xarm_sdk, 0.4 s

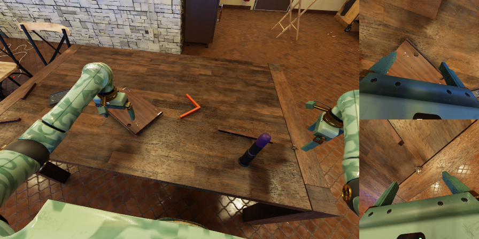R 528 -466 858, 1 1 -100, 88 -48 1, 110. L 485 336 894, 0 0 -100, -4 100 0, 110. Base. Camera 129 12 1396, 60 10 -79, 16 -99 0
right.set_servo_cartesian([527.9, -465.8, 858.1, 179.6, -0.8, 61.1])
right.set_gripper_position(850)
left.set_servo_cartesian([485.5, 335.7, 893.7, 179.9, 0.1, -177.8])
left.set_gripper_position(850)
base.move(0.0, 0.0, 0.0)

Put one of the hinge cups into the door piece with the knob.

right.set_servo_cartesian([522.6, -467.6, 848.6, 180.3, -0.2, 52.2])
left.set_servo_cartesian([485.5, 335.7, 893.6, 179.9, 0.1, -177.8])
